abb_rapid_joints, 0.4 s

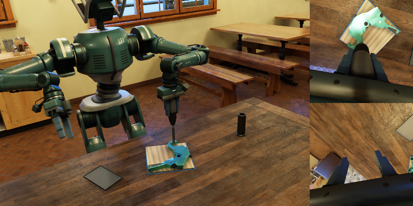R joints 66 77 -65 124 -118 70 -13, 477 -328 280, 57 1 -82, -72 47 -50, 58. L joints 78 35 -79 102 81 -97 66, 451 125 224, 0 0 -100, 0 -100 0, 36. Torso joints 439. Base. Camera 1383 -444 740, -81 43 -39, 49 87 -7
T_ROB_R: MoveAbsJ [66.4,77.3,-64.8,123.5,-118.3,69.8,-13.3], vmax, fine, tool0;
T_ROB_R: g_MoveTo 58.1;
T_ROB_L: MoveAbsJ [77.9,34.6,-78.5,101.9,81.4,-96.5,65.8], vmax, fine, tool0;
T_ROB_L: g_MoveTo 35.5;
Set_torso [439.3];
Set_base [0.0,0.0,0.0];

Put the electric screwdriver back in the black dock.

T_ROB_R: MoveAbsJ [66.4,77.3,-64.8,123.6,-118.3,69.9,-13.3], vmax, fine, tool0;
T_ROB_L: MoveAbsJ [79.0,39.5,-77.6,102.8,83.1,-97.2,56.9], vmax, fine, tool0;
T_ROB_L: g_MoveTo 0.4;
